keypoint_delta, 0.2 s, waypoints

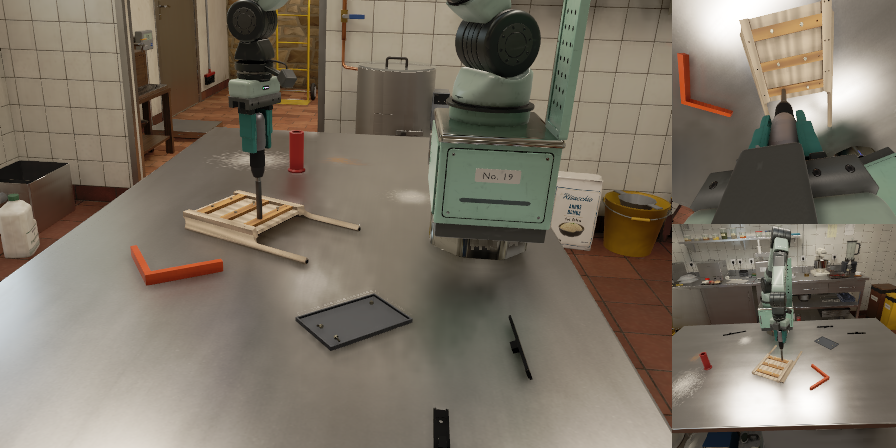R -144 283 1138, 1 100 0, 53 -1 85, 34. Camera 469, 1 36 93, 100 -3 0

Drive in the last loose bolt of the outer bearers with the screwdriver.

R501505500516500529480500471
